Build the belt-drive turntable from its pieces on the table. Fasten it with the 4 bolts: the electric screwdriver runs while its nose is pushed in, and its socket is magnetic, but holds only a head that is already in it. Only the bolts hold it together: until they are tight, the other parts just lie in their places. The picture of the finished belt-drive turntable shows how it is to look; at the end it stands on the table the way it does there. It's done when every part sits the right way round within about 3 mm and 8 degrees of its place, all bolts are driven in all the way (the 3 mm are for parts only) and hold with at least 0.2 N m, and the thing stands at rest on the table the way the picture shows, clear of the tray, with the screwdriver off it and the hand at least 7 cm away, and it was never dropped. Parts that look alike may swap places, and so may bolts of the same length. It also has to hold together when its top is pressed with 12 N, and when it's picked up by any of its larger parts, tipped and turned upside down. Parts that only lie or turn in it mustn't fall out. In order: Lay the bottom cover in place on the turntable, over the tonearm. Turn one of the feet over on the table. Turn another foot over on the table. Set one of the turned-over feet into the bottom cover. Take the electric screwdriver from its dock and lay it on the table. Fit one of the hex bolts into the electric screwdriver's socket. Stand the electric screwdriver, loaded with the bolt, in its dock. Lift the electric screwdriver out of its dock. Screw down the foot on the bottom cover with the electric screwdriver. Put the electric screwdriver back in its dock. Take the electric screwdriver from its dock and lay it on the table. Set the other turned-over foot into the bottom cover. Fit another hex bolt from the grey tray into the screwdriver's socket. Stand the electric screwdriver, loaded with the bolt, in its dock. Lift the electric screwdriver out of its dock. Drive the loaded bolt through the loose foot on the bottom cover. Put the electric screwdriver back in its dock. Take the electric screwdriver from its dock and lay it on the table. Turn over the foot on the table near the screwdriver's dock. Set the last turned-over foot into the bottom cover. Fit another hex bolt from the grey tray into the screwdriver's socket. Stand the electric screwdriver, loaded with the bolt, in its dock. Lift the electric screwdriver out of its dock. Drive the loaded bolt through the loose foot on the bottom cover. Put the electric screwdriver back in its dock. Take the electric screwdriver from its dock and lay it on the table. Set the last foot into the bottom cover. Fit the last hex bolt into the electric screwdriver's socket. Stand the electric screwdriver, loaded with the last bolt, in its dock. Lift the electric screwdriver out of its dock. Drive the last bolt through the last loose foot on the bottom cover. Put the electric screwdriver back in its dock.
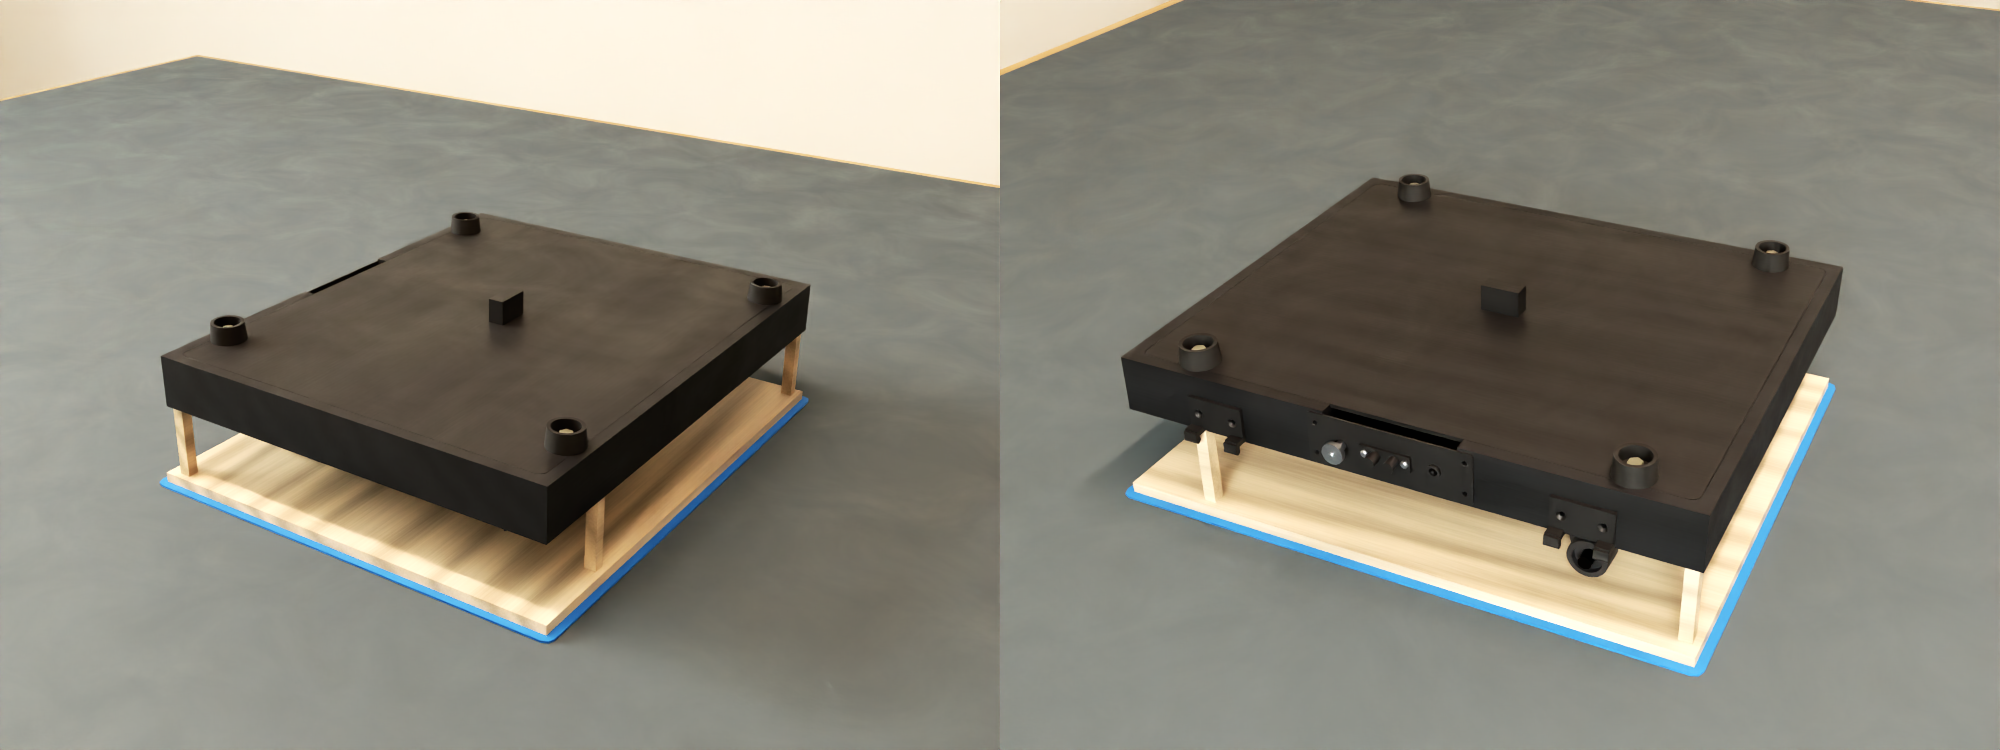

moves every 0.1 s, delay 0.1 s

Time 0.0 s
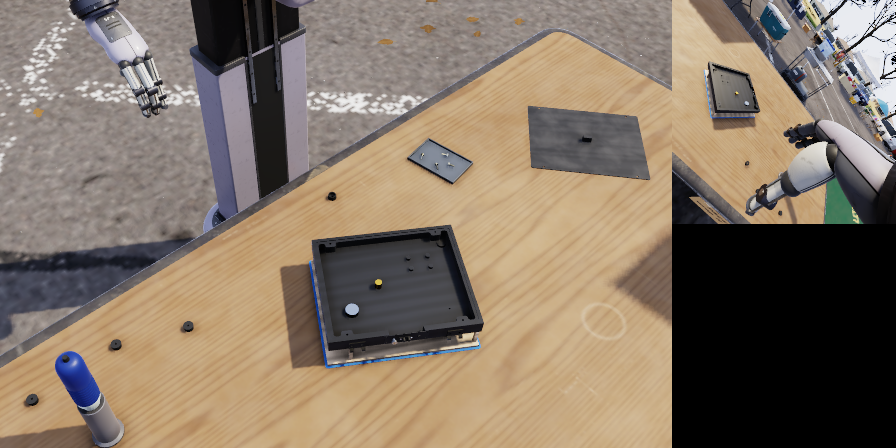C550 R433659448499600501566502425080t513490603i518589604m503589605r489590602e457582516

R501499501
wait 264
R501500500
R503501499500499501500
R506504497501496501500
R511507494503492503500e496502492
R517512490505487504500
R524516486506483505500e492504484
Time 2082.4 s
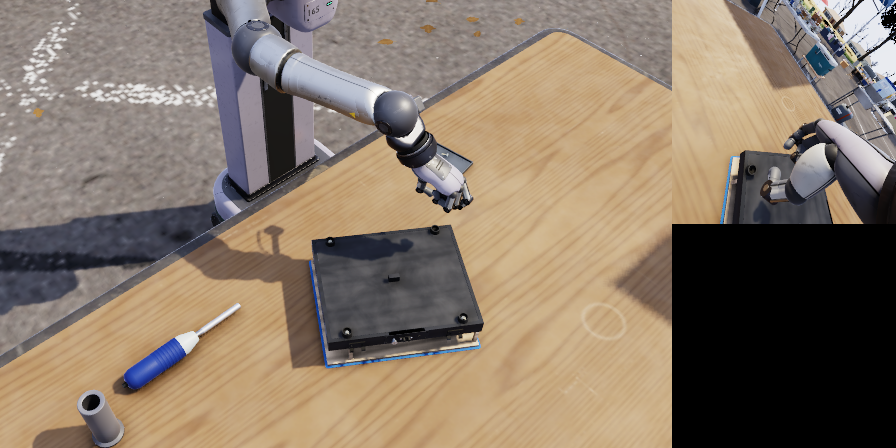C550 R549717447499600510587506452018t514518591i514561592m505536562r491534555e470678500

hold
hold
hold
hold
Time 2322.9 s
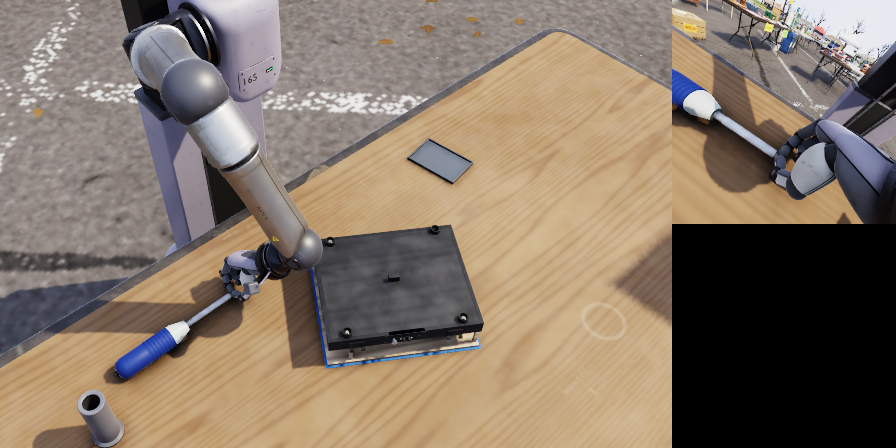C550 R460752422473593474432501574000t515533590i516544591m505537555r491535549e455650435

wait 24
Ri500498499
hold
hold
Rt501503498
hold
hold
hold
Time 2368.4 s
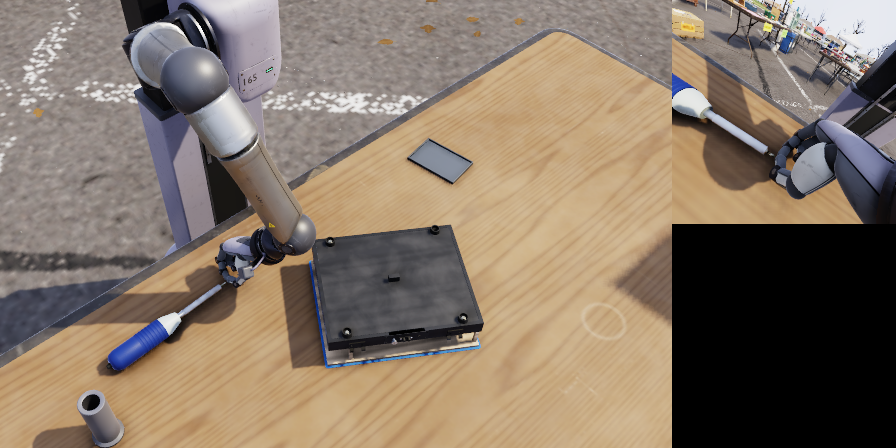C550 R457751429473593474432501574000t515534590i516543591m505537555r491535549e456647437

hold
hold
hold
hold
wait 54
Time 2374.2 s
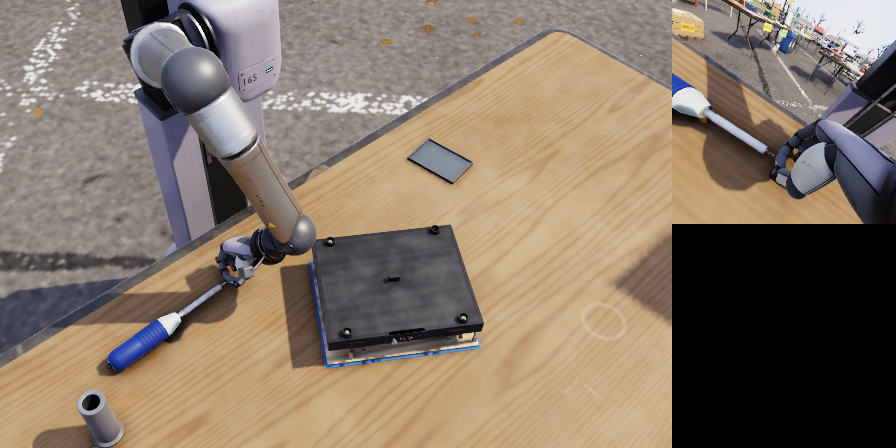C550 R457751429473593474432501574000t515534590i516543591m505537555r491535549e456647437

hold
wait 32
R501497501i500499500
R501491501t499496500i499505501m500500502r500499502
R501483502t499489502i498513501m500501503r500499504
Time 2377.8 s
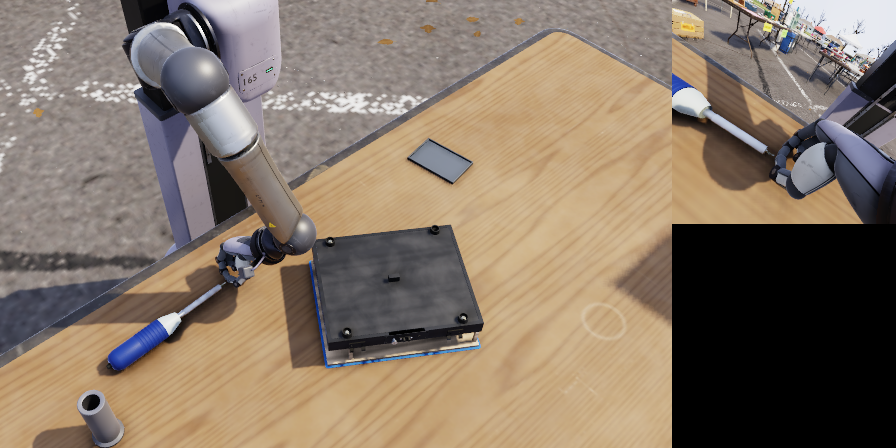C550 R457751429473593474432501574000t515534590i516544591m505537556r492535550e456647437

R502471503t499487500i498517501m500499506r500499505
R502460504t500488500r500500504
R503448503m500499504
R502442502t500496500r500500501
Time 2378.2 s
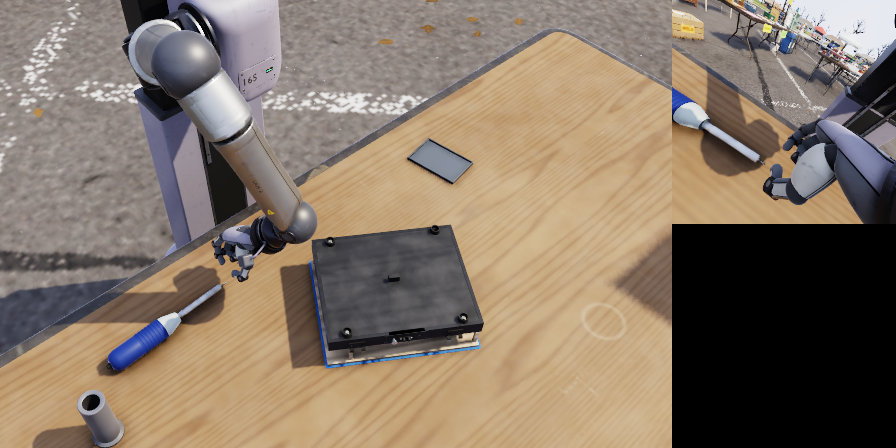C550 R458741430474593474432501574016t514520590i514560592m505536562r492534555e452639440

R502443502
R502450501
R501461501
R500471501
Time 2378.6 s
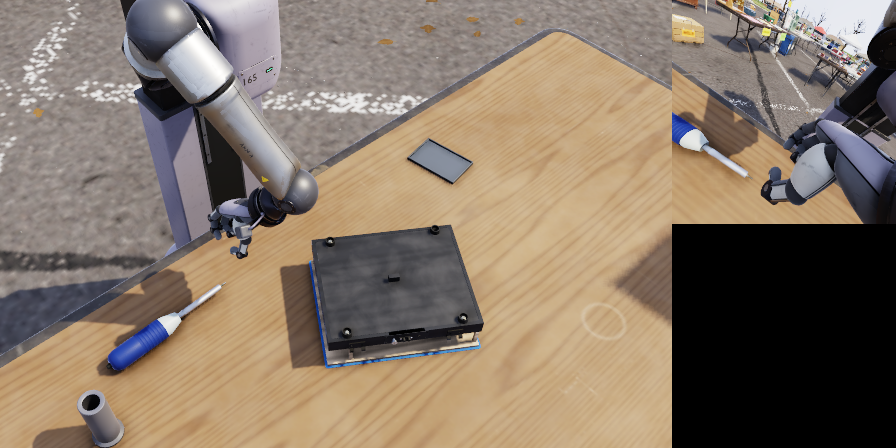C550 R458725430474593474432501574018t514518590i514561592m505536563r492534555e445630446

hold
R500491501
hold
hold
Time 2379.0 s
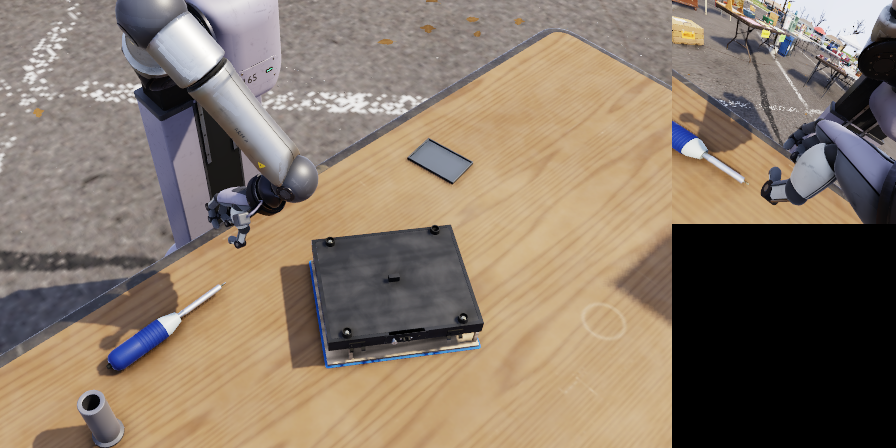C550 R458721430473593474432501574018t514518590i514561592m505536563r492534555e443628447

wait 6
Rt500498503i500503503m500500502
Rt500492510i500511510m499503517r500498510
Rt501481513i501521512m498521535r499504529
Rt500476510i503523508m498542538r498532545
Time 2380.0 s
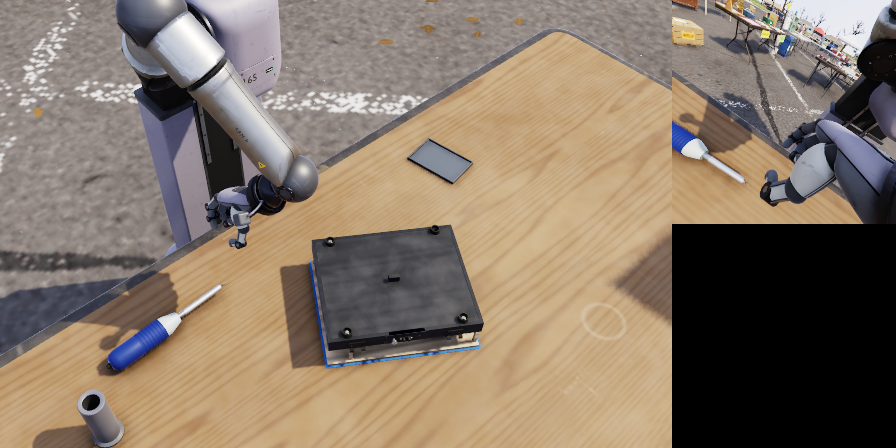C550 R458721430473593474432501574034t514509600i514573602m504540582r492532568e443628447

Rt500480503i504514502m499548524r496555535
Rt498489499i503506499m500528507r499545516
Rm500516500r501524501
Rr501512498
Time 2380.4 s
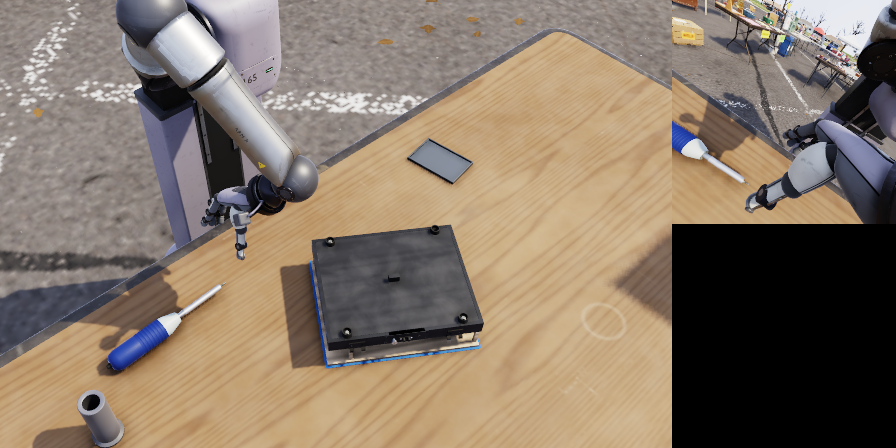C550 R458721430473593474432501574080t513490603i517585605m503584605r489583603e443628447

Rm500505500
hold
Rr500501500
hold
B499499500
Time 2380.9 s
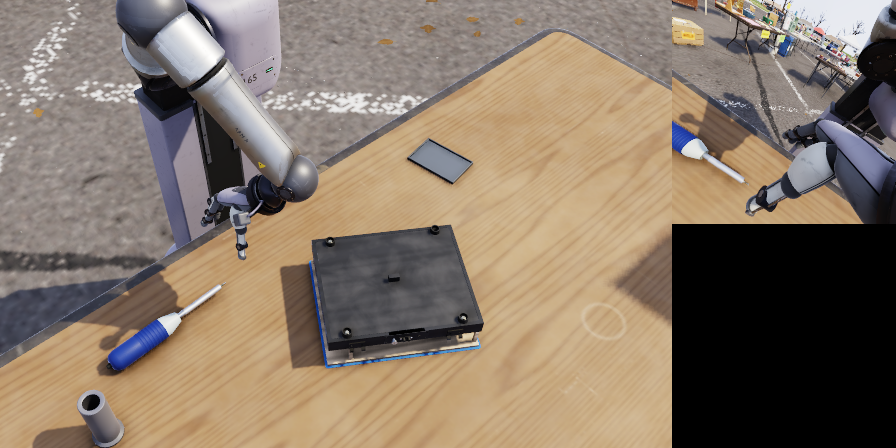C550 R458720430473593474432501574080t512489603i517585605m503589605r489590602e443628447

B494493500
B485484500
B475473500
B467464500
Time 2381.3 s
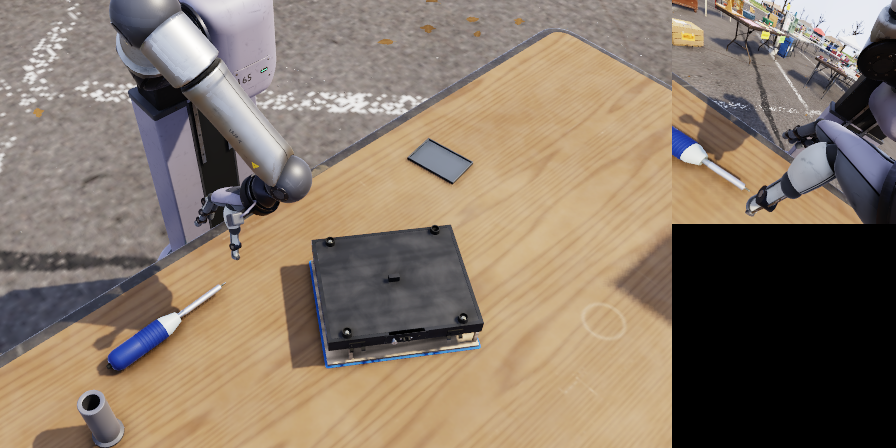C550 R451721430473593474432501574080t512489603i517585605m503589605r489590602e436628448

B461457500
B457453500
B456452500
B457453500
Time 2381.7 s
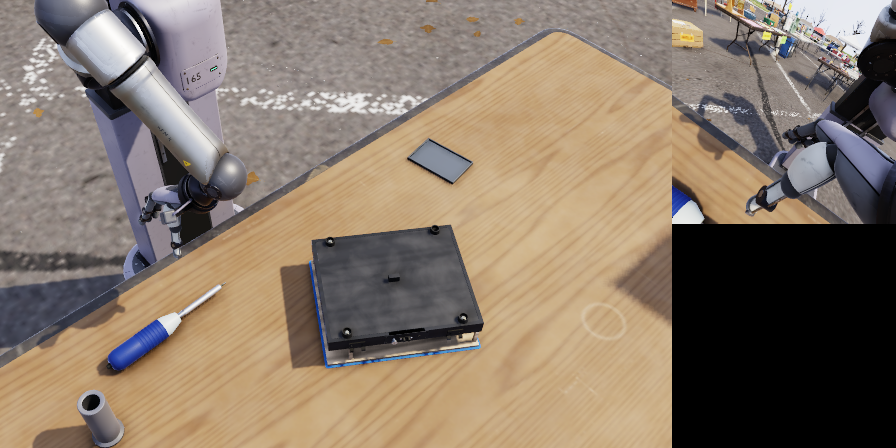C550 R425721431473593474432501574080t512489603i517585605m503589605r489590602e411628448

B461458500
B467464500
B476473500
B485483500
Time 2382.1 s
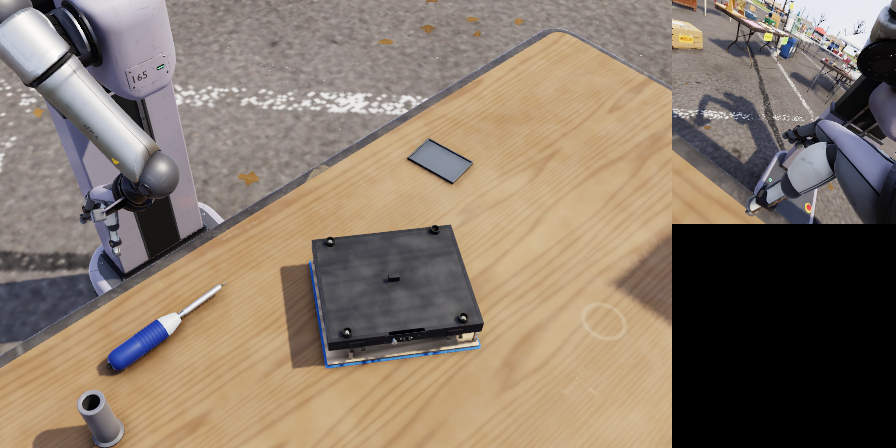C550 R404720431474593474432501574080t512489603i517585605m503589605r489590602e390628448

hold
hold
hold
hold
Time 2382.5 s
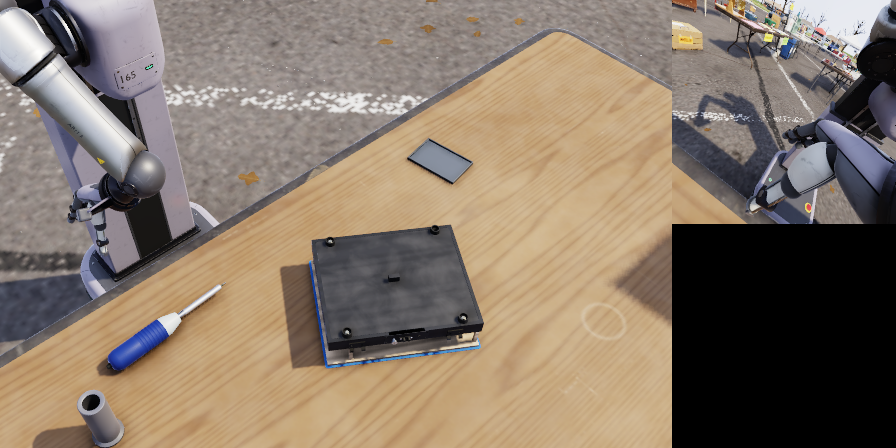C550 R403720431473593474432501574080t512489603i517585605m503589605r489590602e388628449

hold
hold
hold
hold
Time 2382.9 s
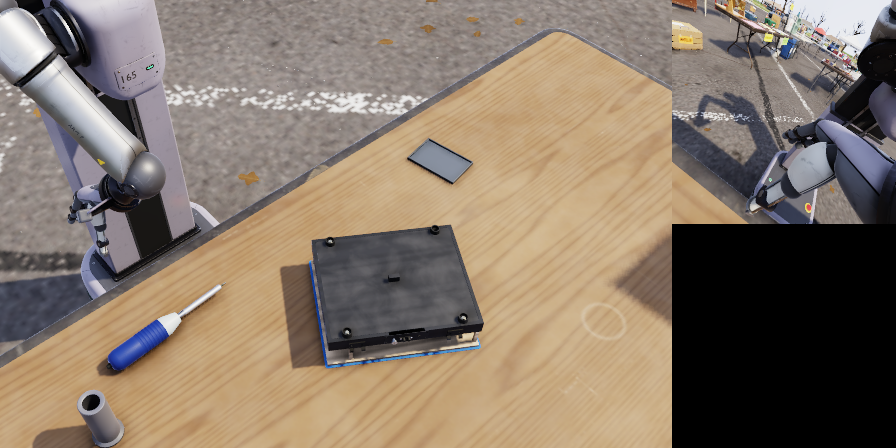C550 R403721431473593474432501574080t512489603i517585605m503589605r489590602e388628448

hold
hold
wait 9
R501500500498501500500
R501502499496503500500e497502497
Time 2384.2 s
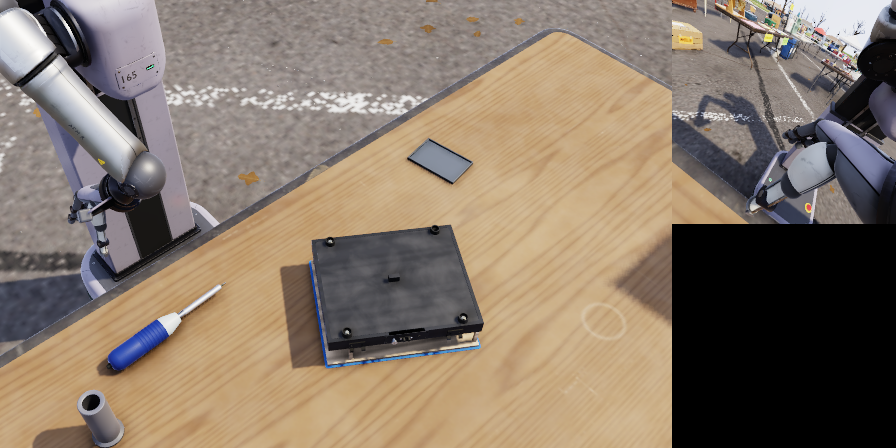C550 R403721431473593474432501574080t512489603i517585605m503589605r489590602e388628449

R502503498493506499500e494504495
R503505496490508498500e491506491
R504507495487511497500e488507490
R505509493484515496500e486509488
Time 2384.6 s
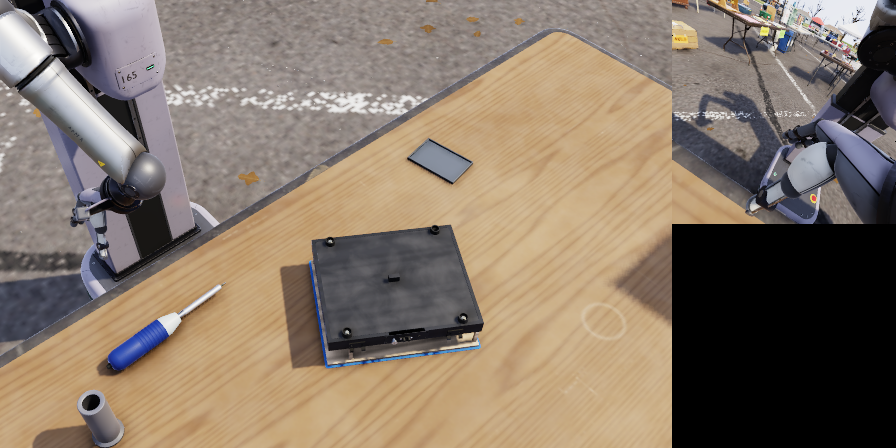C550 R403722430473591468438509578080t512489603i517585605m503589605r489590602e386629447

R507511492481519495500e484512486
R508512491479522494500e481514485
R510513490477526492500e478516483
R512513490476530490500e476518483
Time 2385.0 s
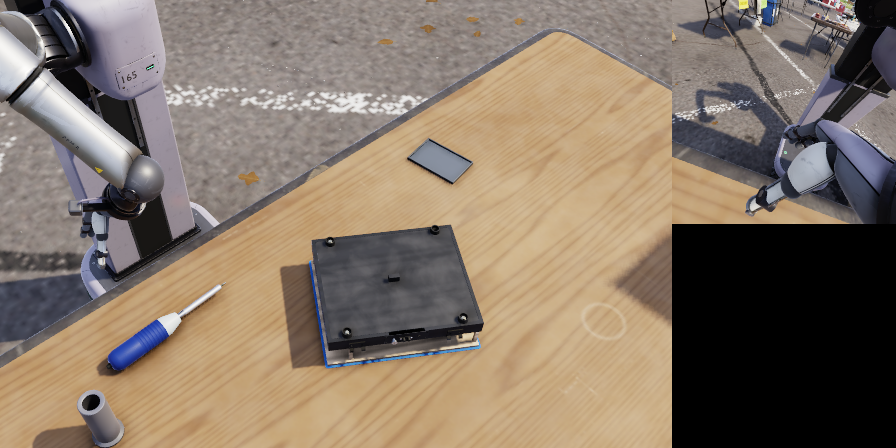C550 R405725426470584456456529585080t512489603i517585605m503589605r489590602e381633442

R513513490475535488500e473520483
R515513490476539486500e471522483
R516513490477543483500e469524484
R518512489478547481500e467525486
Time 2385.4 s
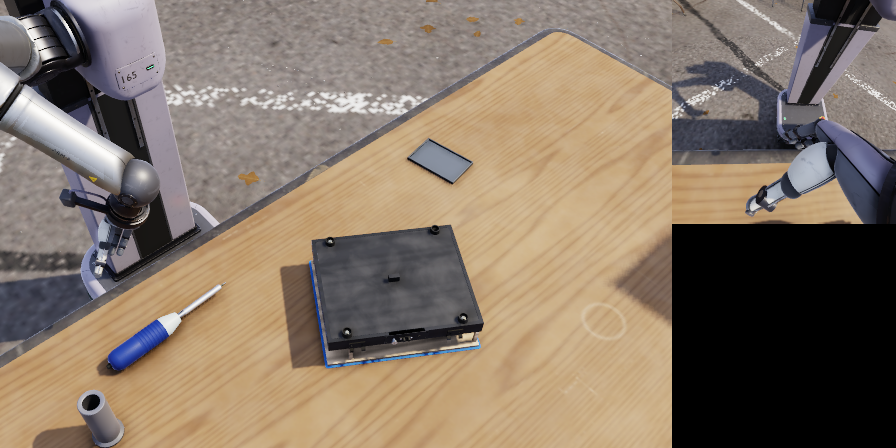C550 R409729423462577448495554584080t512489603i517585605m503589605r489590602e373639437

R519511489480551479500e466527487
R521508488482554478500e466528489
R521506487485556477500e465529491
R521504486488557475500e465530494
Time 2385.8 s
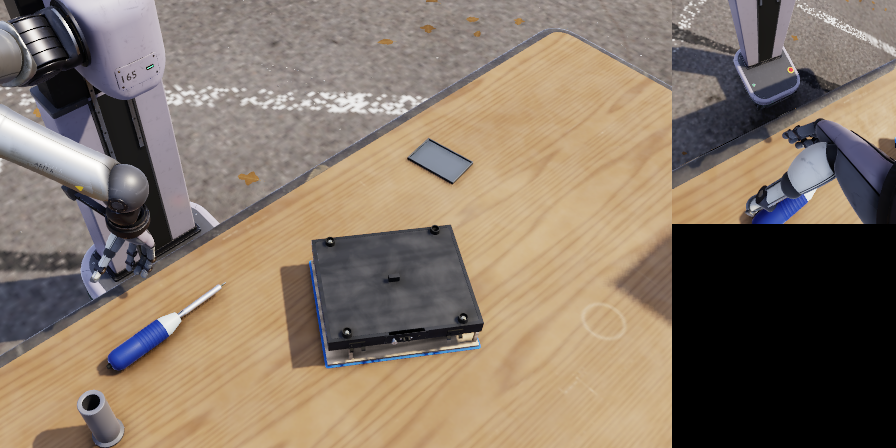C550 R415733419453576456549564559080t512489603i517585605m503589605r489590602e363648433

R521502484492558474500e465530497
R520499483495557473500e465529499
R519496481498556472500e466528501
R517493480500554472500e467527503
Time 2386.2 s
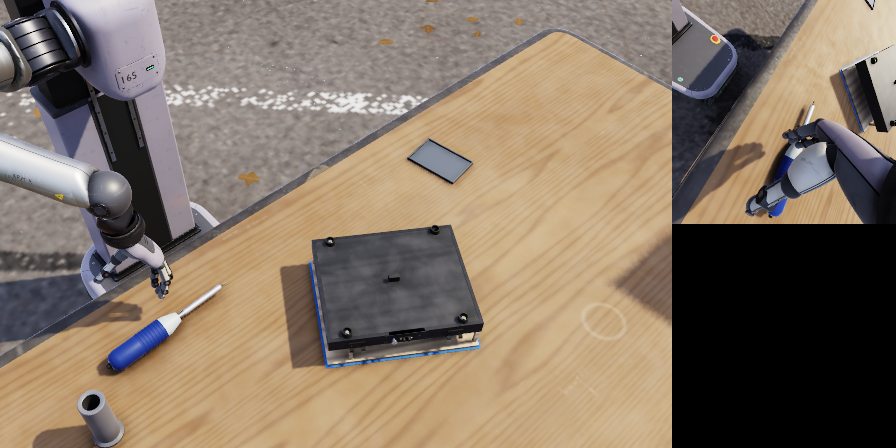C550 R421733414455587478587548513080t512489603i517585605m503589605r489590602e353656432

R514491479502551472500
R512489478503548473500e471524506
R509488478504544475500
R506487479505539476500e476521507
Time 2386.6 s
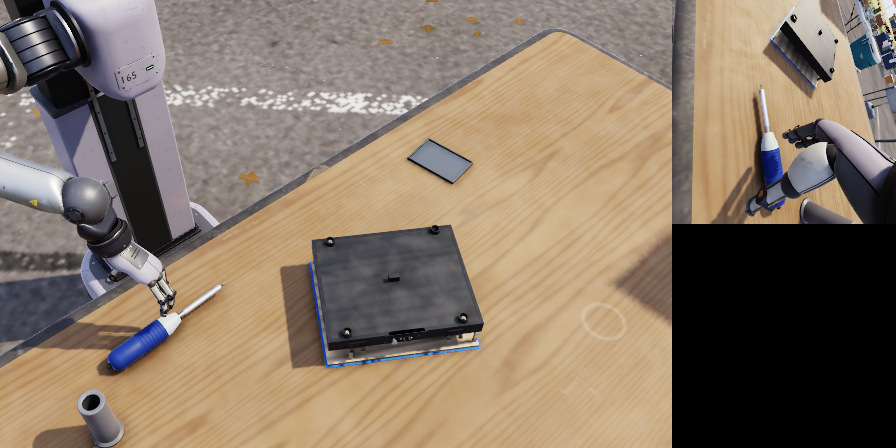C550 R426731408476597499591522466080t512489603i517585605m503589605r489590602e344663433

R504487480505534478500
R503488482505529480500
R501489485504524484500e485514507
R500491488504519487500
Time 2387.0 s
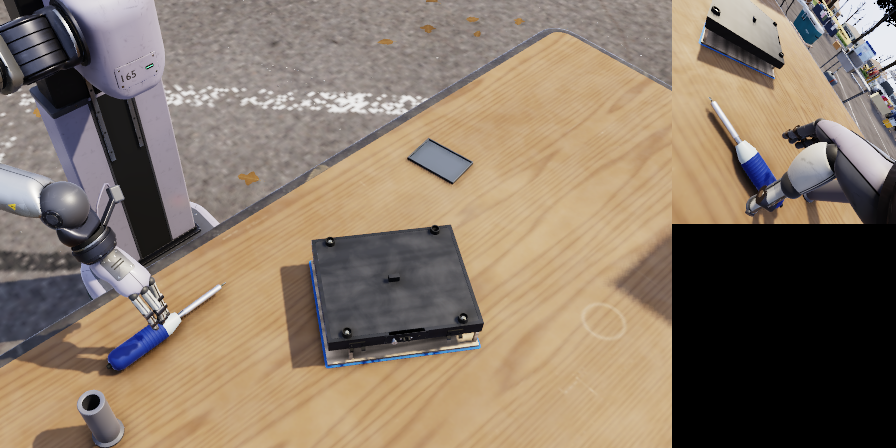C550 R427727403499600509578506438080t512489603i517585605m503589605r489590602e338668435

R500493491503514490500
R500494494502509494500
hold
R501498499500502499500
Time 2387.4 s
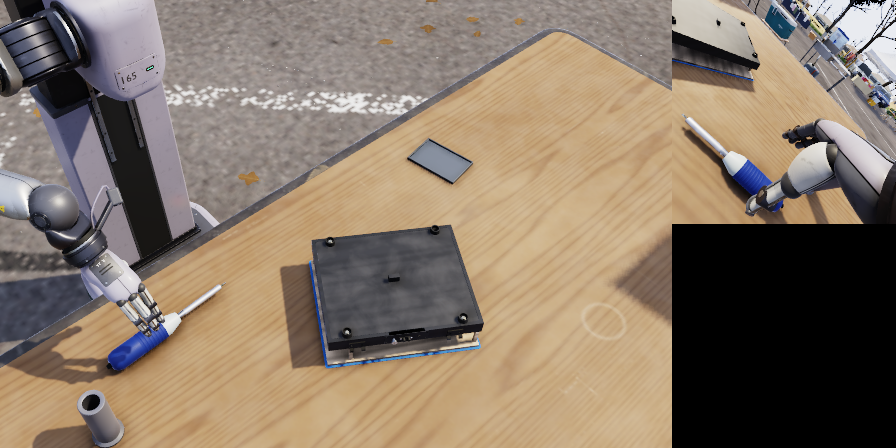C550 R427726400509599511570502429080t512489603i517585605m503589605r489590602e336670437

hold
hold
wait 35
R500501501t500509501i500497500m500495500r500495500
R501506501t500516501i500490500m500489500r500488500
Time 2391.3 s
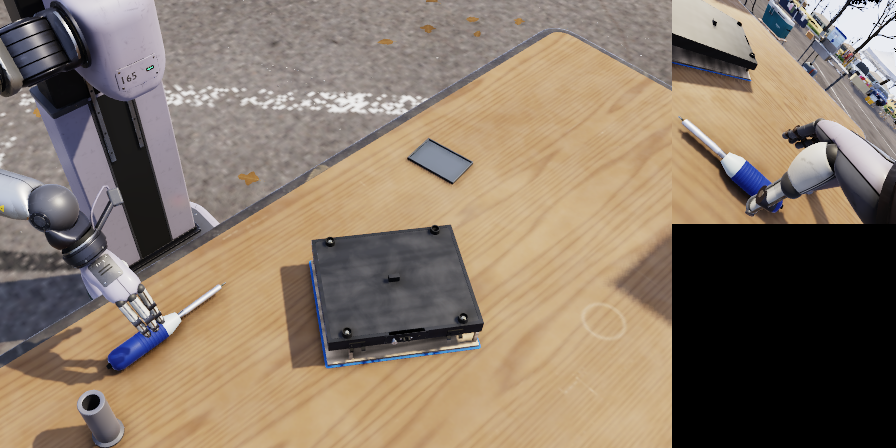C550 R427726400509599511570501428080t512490603i517585606m503589605r489590602e336670437

R501514501m500488500r500489500
R501525501t500505500m500489500r500489500
R500534501t500503500m500495500r500496500
R500540502500501500500t500503500i500501500m500501500r500496500
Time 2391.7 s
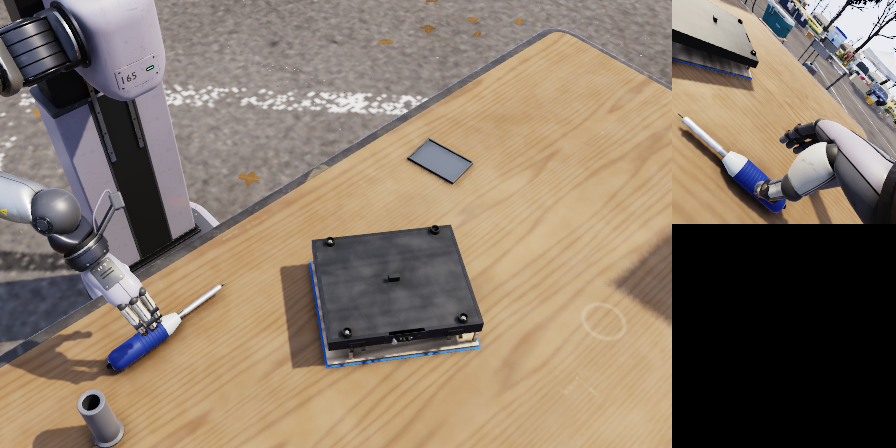C550 R428730400509599511570502428058t512504604i517575606m503575605r489576602e337671436

R500541502t500508500i500498500m500501500
R501539502t501513499i500494500m500498499
R501534501t501517498i500491500m500495499
R501528501t500495500i500499500m500497500
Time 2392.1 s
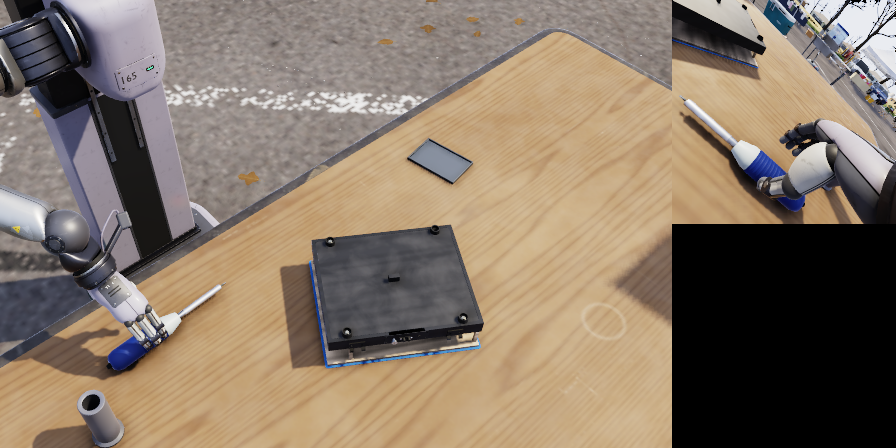C550 R428742400509599511569502428046t513514604i517571606m503574605r489573602e341672434

R500522502i500503500
hold
R500507501
Rt500498500
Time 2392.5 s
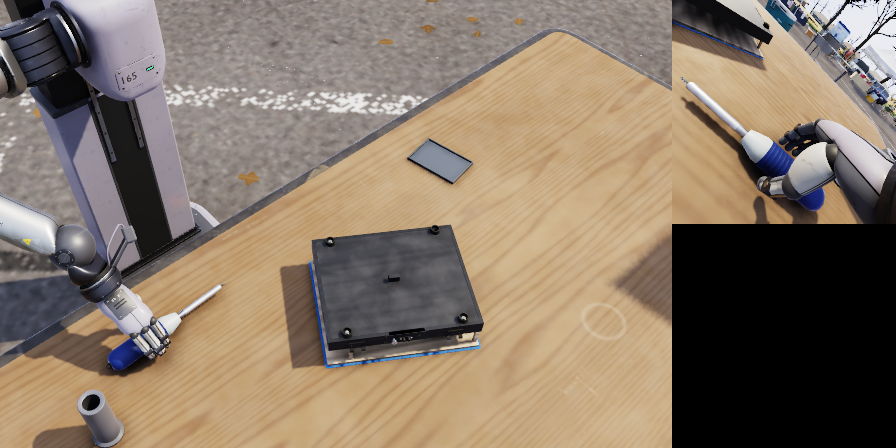C550 R428749401510599511569502428052t513508604i517572606m503572605r489573602e342673433

Rt500506500i500496500m500495500r500495500
Rt500506500i500491500
Ri500496500m500495500r500495500
Rt500504500i500495500m500495500r500495500
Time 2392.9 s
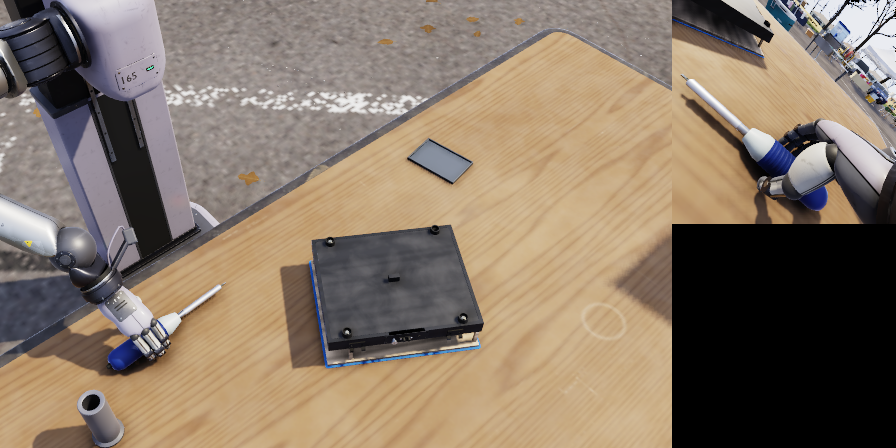C550 R428750400510599511569501428043t513512604i517567606m503568605r490569602e343673433

Ri500499500m500499500r500495500
Rt500509499i500495499m500498499
Rt501515497i500491498m500496499
Rt501516497i500490498m500494499r500497500
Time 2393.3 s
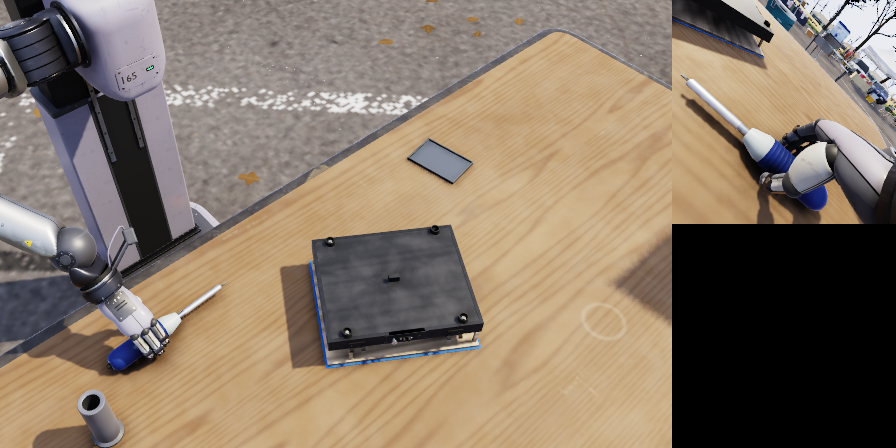C550 R428750400510599511569501428034t513517604i517563605m503565605r490564602e343673433

R501499501t500497501i500501501m500496501r500494500
Rt500502500i500498500m500501500r500499499
Rt501510498i500494499m500499500r500498499
Rt502518496i500491498m500498499r500498499
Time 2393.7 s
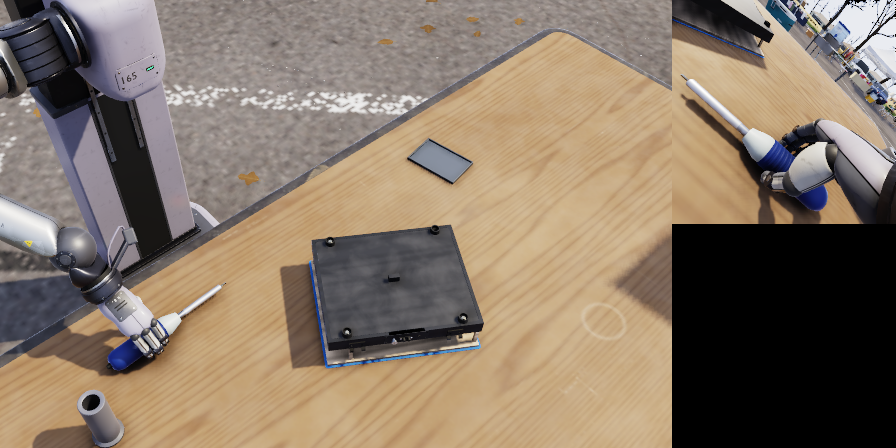C550 R428750400510599511569501428034t513517604i517563605m503563605r489563602e343673433

Rm500497499r500499500
Rt501517496i500490498m500495499r500498500
hold
hold
Rm500496499
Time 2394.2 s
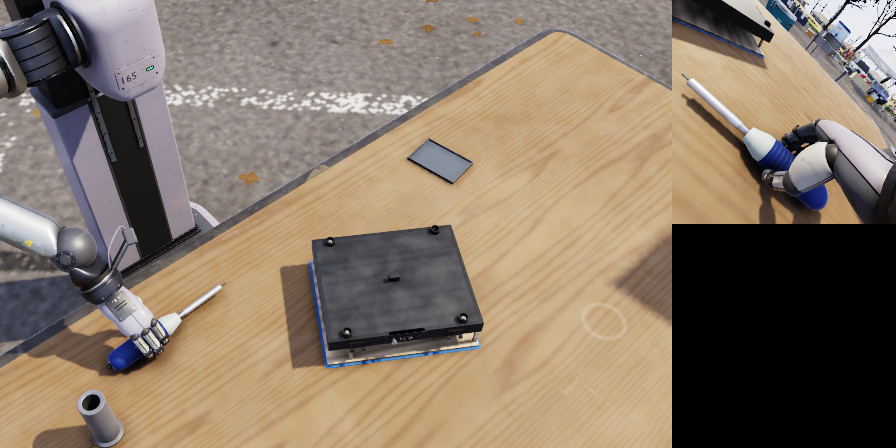C550 R428750400510599511569502428031t513519604i518562605m503562605r489563602e343673433

hold
hold
Rt502517496
hold
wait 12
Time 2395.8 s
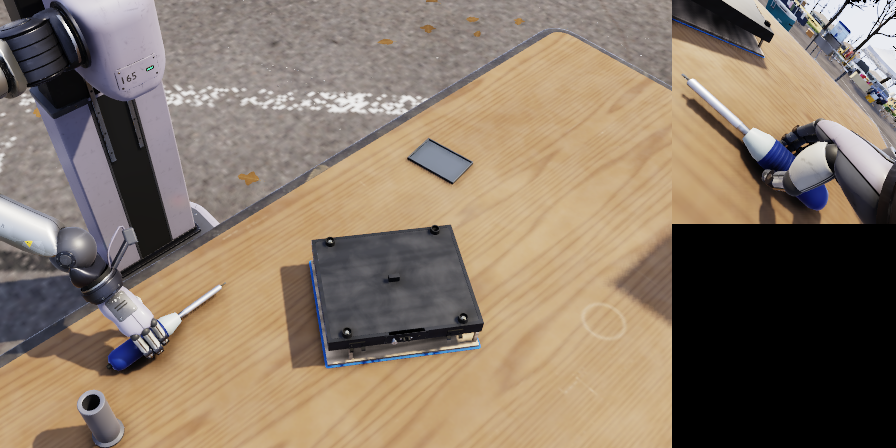C550 R428750400510599511569501428031t513519604i518562605m503562605r489563602e343673433

hold
hold
hold
hold
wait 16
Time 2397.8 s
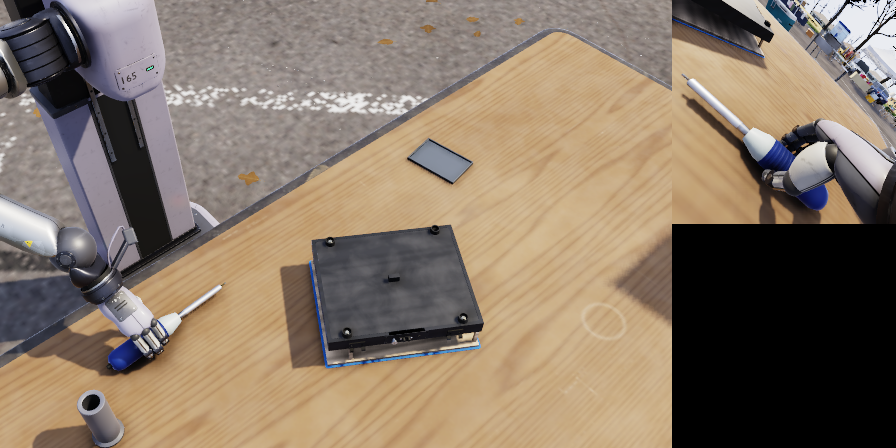C550 R428750400510599511569501428031t513519604i518562605m503562605r489563602e343673433

hold
hold
hold
Ri499490498
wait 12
Ri500491498
hold
hold
hold
hold
hold
hold
R500493500t502518495
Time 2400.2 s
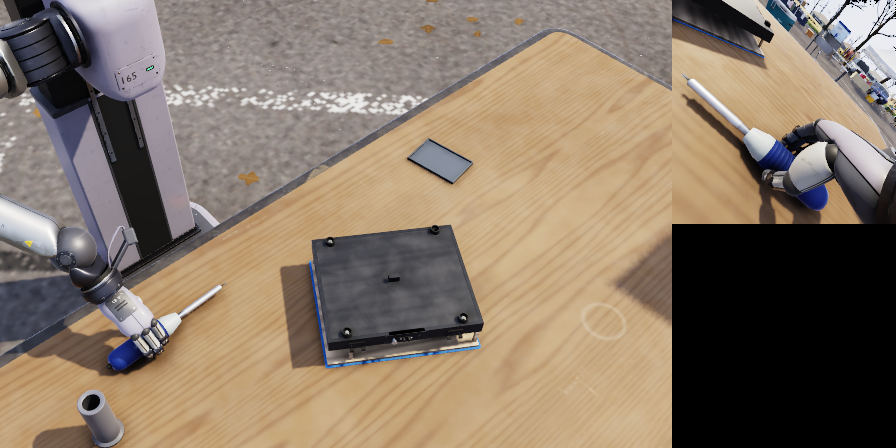C550 R428750400510599511569501428031t513519604i517562605m503562605r489563602e343673433

R500485500
R501472500499500500500
R501457500498500501500
R501445500496500504500i500490498
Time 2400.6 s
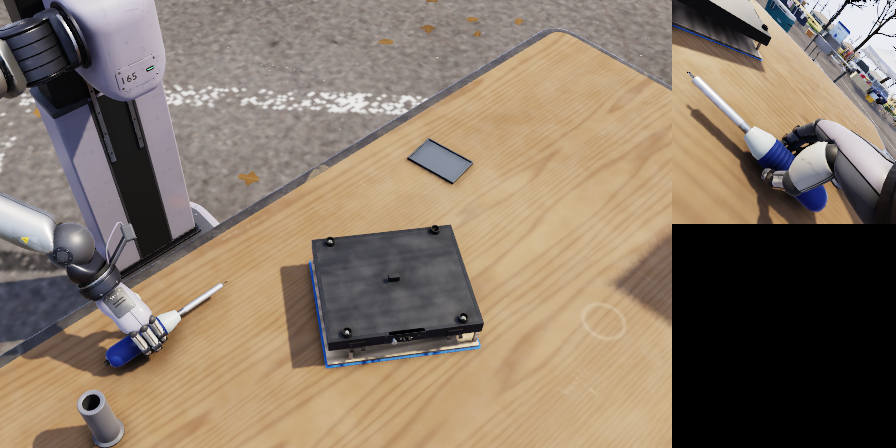C550 R428744400509599511569501428031t513519604i517563605m503563605r489563602e341672434

R501435499494500507500e491489506
R500431498490500512500t500517495
R500430497487501516500
R500432496484501518500
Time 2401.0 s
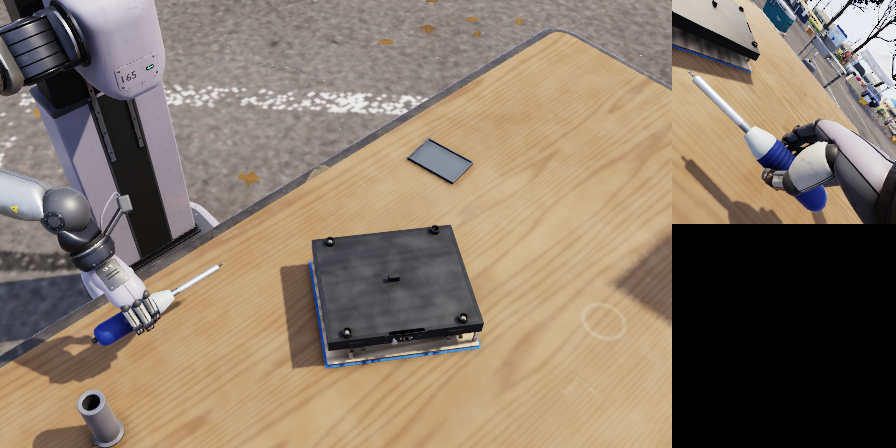C550 R427725399500600502569502427031t513519604i517563605m503563605r489563602e339667435

R501435496483501520500r501497499
R501441495482501520500
R500448494482501521500
R500456493482502521500r500498500
